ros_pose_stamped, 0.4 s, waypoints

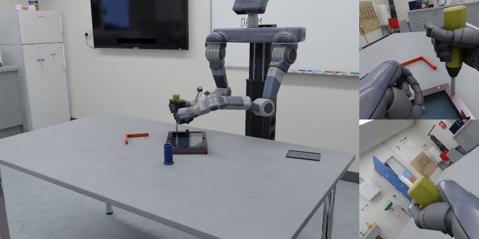R 468 -246 194, 96 26 3, 25 -95 18, 0, tips 36 65 102, 20 35 71, 5 33 71, -9 29 68, -21 29 65. L 462 -189 104, -29 -49 -82, -57 78 -26, 0, tips 17 -41 107, 19 -51 108, 6 -44 68, -10 -41 61, -21 -40 55. Base. Camera 1998 937 602, -78 -58 -24, -59 81 -2
right_pose: {position: {x: 0.4682, y: -0.2465, z: 0.1937}, orientation: {x: -0.679, y: -0.153, z: -0.718, w: 0.032}}
right_gripper: {position: 0.0000}
right_thumb: {thumb_x: 0.0364, thumb_y: 0.0652, thumb_z: 0.1020}
right_index: {index_x: 0.0197, index_y: 0.0353, index_z: 0.0710}
right_middle: {middle_x: 0.0055, middle_y: 0.0335, middle_z: 0.0710}
right_ring: {ring_x: -0.0086, ring_y: 0.0289, ring_z: 0.0676}
right_little: {little_x: -0.0205, little_y: 0.0287, little_z: 0.0648}
left_pose: {position: {x: 0.4617, y: -0.1886, z: 0.1040}, orientation: {x: 0.259, y: -0.918, z: 0.205, w: 0.218}}
left_gripper: {position: 0.0000}
left_thumb: {thumb_x: 0.0174, thumb_y: -0.0409, thumb_z: 0.1066}
left_index: {index_x: 0.0193, index_y: -0.0506, index_z: 0.1076}
left_middle: {middle_x: 0.0063, middle_y: -0.0440, middle_z: 0.0685}
left_ring: {ring_x: -0.0100, ring_y: -0.0413, ring_z: 0.0610}
left_little: {little_x: -0.0213, little_y: -0.0397, little_z: 0.0552}
base: {forward: 0.0000, left: 0.0000, turn_left: 0.000}

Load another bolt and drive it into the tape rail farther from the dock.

right_pose: {position: {x: 0.4671, y: -0.2393, z: 0.2098}, orientation: {x: -0.671, y: -0.158, z: -0.723, w: 0.042}}
right_thumb: {thumb_x: 0.0337, thumb_y: 0.0723, thumb_z: 0.0979}
right_index: {index_x: 0.0215, index_y: 0.0453, index_z: 0.0540}
right_middle: {middle_x: 0.0052, middle_y: 0.0455, middle_z: 0.0570}
right_ring: {ring_x: -0.0108, ring_y: 0.0430, ring_z: 0.0517}
right_little: {little_x: -0.0217, little_y: 0.0407, little_z: 0.0451}
left_pose: {position: {x: 0.4515, y: -0.1260, z: 0.1025}, orientation: {x: 0.287, y: -0.920, z: 0.182, w: 0.194}}
left_thumb: {thumb_x: 0.0175, thumb_y: -0.0430, thumb_z: 0.1055}
left_index: {index_x: 0.0193, index_y: -0.0484, index_z: 0.1065}
left_middle: {middle_x: 0.0058, middle_y: -0.0443, middle_z: 0.0683}
left_little: {little_x: -0.0211, little_y: -0.0397, little_z: 0.0552}
